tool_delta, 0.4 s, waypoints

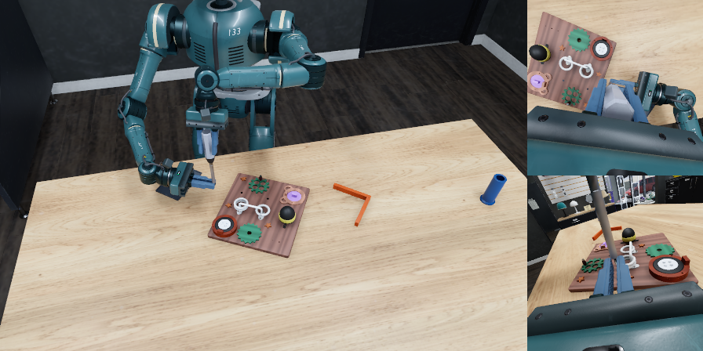R -175 949 891, 98 10 -15, -15 0 -99, 7. L -168 790 879, -5 94 -34, -99 1 15, 28. Base. Camera 1044, 0 72 70, 100 1 0

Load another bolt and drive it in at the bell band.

R501500498500500500501 L500500500500500500472 B500500500
